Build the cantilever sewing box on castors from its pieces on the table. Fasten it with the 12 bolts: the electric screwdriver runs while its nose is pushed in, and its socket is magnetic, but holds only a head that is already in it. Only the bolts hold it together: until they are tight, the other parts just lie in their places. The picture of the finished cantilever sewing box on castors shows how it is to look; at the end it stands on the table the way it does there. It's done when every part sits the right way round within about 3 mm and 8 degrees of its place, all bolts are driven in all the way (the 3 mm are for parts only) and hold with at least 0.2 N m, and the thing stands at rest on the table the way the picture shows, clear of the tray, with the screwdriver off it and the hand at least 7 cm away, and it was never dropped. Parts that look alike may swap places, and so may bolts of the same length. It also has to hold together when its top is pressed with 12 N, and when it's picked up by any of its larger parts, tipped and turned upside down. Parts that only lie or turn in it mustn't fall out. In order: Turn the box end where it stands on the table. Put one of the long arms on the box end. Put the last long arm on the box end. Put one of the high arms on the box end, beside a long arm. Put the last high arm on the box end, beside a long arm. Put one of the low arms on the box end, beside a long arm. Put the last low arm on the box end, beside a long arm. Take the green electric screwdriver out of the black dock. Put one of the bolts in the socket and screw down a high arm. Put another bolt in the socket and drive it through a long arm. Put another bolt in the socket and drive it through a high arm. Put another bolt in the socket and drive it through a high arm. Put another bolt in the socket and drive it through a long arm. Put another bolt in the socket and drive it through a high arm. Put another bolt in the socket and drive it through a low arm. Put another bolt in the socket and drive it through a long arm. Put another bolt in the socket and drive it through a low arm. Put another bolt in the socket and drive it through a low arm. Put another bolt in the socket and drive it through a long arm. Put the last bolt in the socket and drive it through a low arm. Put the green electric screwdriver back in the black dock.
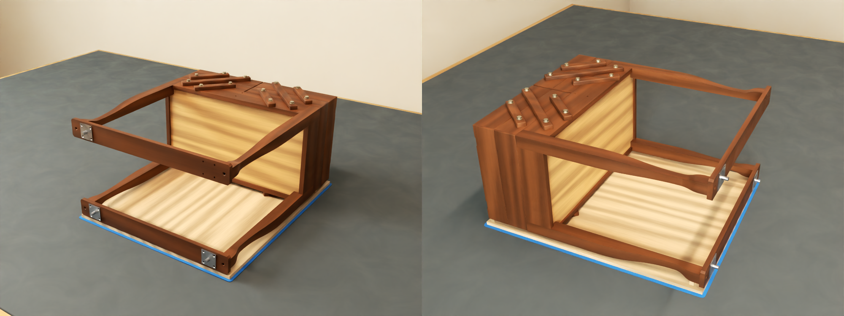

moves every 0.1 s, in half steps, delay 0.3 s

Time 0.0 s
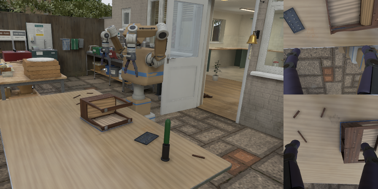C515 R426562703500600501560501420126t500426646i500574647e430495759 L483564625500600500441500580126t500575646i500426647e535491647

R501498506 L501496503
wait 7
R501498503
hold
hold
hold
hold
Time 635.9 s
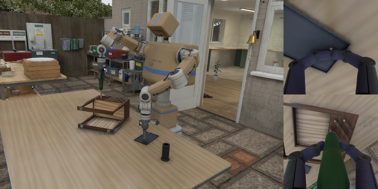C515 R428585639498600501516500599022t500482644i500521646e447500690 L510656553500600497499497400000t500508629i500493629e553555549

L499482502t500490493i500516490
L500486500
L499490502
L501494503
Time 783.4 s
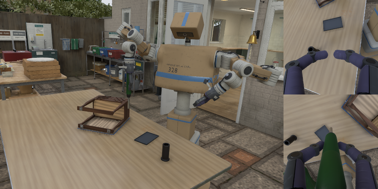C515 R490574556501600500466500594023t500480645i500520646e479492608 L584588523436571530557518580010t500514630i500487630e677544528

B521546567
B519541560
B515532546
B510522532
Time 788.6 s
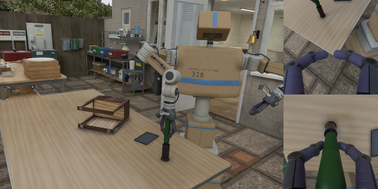C515 R538621508501600500440500580023t500480645i500520646e509521545 L639588505430570510531518593010t500514630i500487630e726544537

R498500502
R498502502
R499504504
R499504504e500516498
R499506504
R498506502
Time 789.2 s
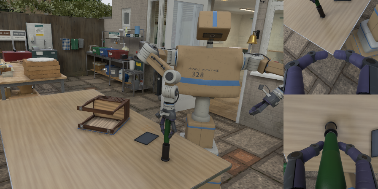C515 R538622508501600500440500580023t500480645i500520646e509522544 L639588505430570510531518593010t500514630i500487630e726544537

R498504502
R499494504
hold
hold
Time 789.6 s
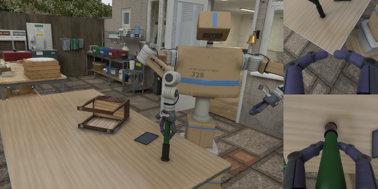C515 R538623508501600500440501580023t500480645i500520646e508524544 L639588505430570510531518593010t500514630i500487630e726544537

hold
hold
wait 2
R498498502t500514495i500479492
Rt500499500i500499500
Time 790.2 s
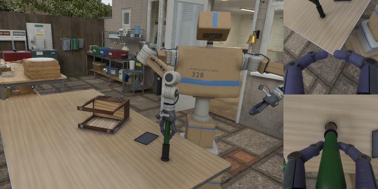C515 R538623508501600500440501580024t500480645i500520646e508523544 L639588505430570510531518593010t500514630i500487630e726544537

Rt500498500i500502500
Rt500496500i500504500
Rt500490500i500510500
Rt500489500i500511500
Rt500492500i500508500
Rt500497500
hold
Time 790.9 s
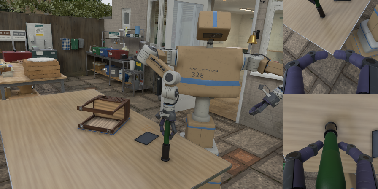C515 R538623508501600500440500580039t500472646i500527646e508523544 L639588505430570510531518593010t500514630i500487630e726544537

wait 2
R501494504
R501490504
R498488502
R498490502
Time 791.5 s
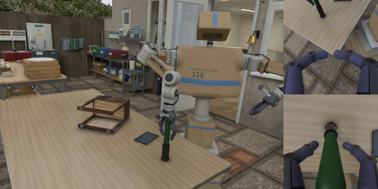C515 R538623508501600500440500580050t500467646i500533646e508523544 L639588505430570510531518593010t500514630i500487630e726544537

R500490502
R501486504i500501500
R499482504
R499474504t500499500
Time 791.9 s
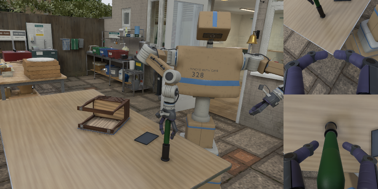C515 R538621508501600500440501580050t500467646i500533646e508522545 L639588505430570510531518593010t500514630i500487630e726544537

R500462502
R500448502t500498500i500501500
R501436504
R501426504i500502500
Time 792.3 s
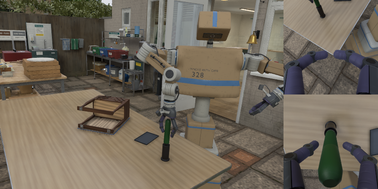C515 R538617508501600500440501580051t500466646i500533646e508519545 L639588505430570510531518593010t500514630i500487630e726544537

R496416503
R494422501t500499500
R496436501
R498458502
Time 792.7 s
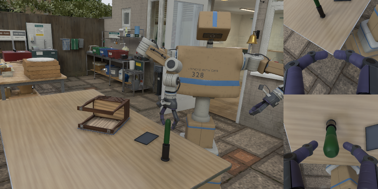C515 R539604508501600500440501580053t500465646i500534646e507510548 L639588505430570510531518593010t500514630i500487630e726544537

hold
hold
hold
R498498502
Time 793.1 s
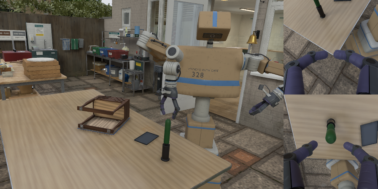C515 R538592508501600500440501580055t500464646i500535646e507505550 L639588505430570510531518593010t500514630i500487630e726544537

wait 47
E491498
E469494
E438488
E405482
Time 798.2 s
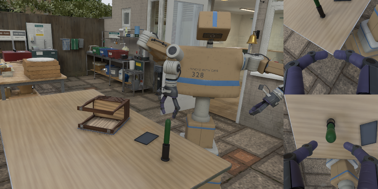C515 R538592508501600500440500580055t500464646i500535646e507505550 L639588505430570510531518593010t500514630i500487630e726544537

E376477
E355473
E344471
E343470
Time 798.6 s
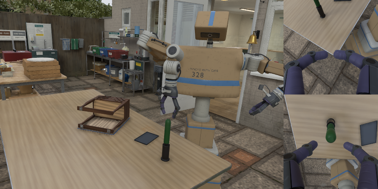C515 R538592508501600500440500580055t500464646i500535646e507505550 L639588505430570510531518593010t500514630i500487630e726544537

E352472
E372476
E399481
E433487
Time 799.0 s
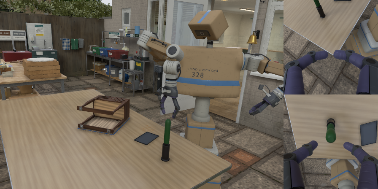C515 R538592508501600500440500580055t500464646i500535646e507505550 L639588505430570510531518593010t500514630i500487630e726544537

hold
hold
hold
hold
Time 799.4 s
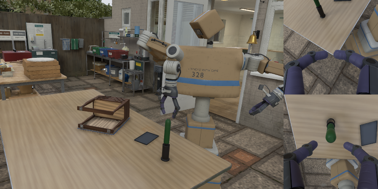C515 R538592508501600500440500580055t500464646i500535646e507505550 L639588505430570510531518593010t500514630i500487630e726544537

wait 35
B500500495
B499499485
B498498473
B498497461
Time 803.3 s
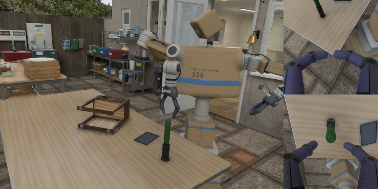C515 R538592508501600500440500580055t500464646i500535646e507505551 L639588505430570510531518593010t500514630i500487630e725544536

B497496449
B496495440
B496495432
B496495425
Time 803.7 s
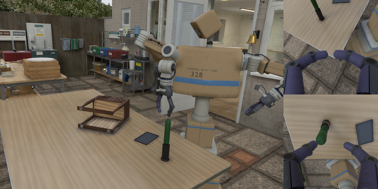C515 R529592515501600500447500585055t500464646i500535646e501505563 L629588503431570516539518590010t500514630i500487630e716544525

B495494420
B495494418
B495494421
B495494422
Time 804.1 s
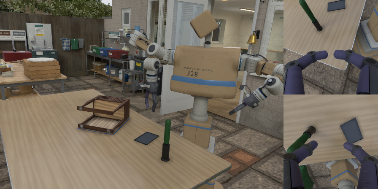C515 R511592535501600500465500594055t500464646i500535646e492505589 L606588503435570530557518580010t500514630i500487630e695544507

B495494426
B496495432
B497496440
B497496451
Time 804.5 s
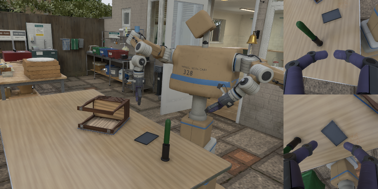C515 R495592562501600500487501599055t500464646i500535646e489505617 L581588509444570543573518565010t500514630i500487630e669544493

B498497462
B498498473
B499499486
hold
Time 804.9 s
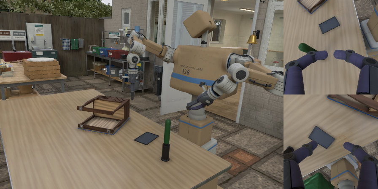C515 R488592582501600499504501600055t500464646i500535646e491505636 L564588517452571552583518553010t500514630i500487630e650544486

hold
hold
hold
hold
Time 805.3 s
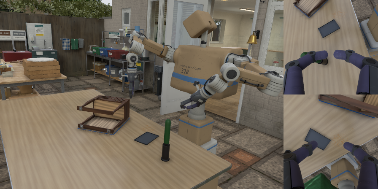C515 R487592587501600499507501600055t500464646i500535646e492505640 L560588519454571554585518550010t500514630i500487630e647544486

hold
hold
hold
hold
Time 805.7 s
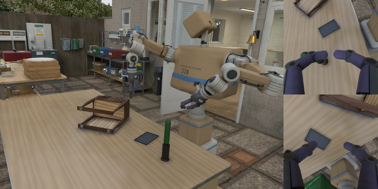C515 R487592587501600500507500600055t500464646i500535646e492505639 L561588519453570554585518550010t500514630i500487630e647544486

hold
hold
hold
hold
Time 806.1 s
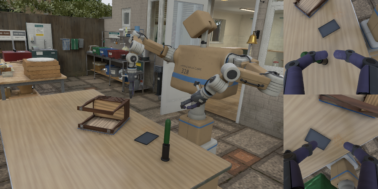C515 R487592587501600500507500600055t500464646i500535646e492505639 L561588518453570554585518550010t500514630i500487630e647544486

done
